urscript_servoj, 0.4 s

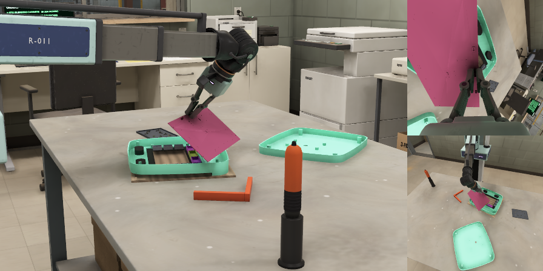R joints -14 85 142 142 32 -103 -27, 675 270 161, -41 44 -80, -55 58 61, 5. Torso joints 675. Base. Camera 58 -1190 473, 39 89 -23, 91 -41 -1
servoj([-0.2369, 1.4855, 0.142, 0.142, 0.5584, -1.8018, -0.4734])
rq_move(242)
set_torso([0.675])
set_base([0.000, 0.000, 0.0000])

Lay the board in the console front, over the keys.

servoj([-0.3707, 1.4926, 0.141, 0.141, 0.4144, -1.8426, -0.6501])
rq_move(255)
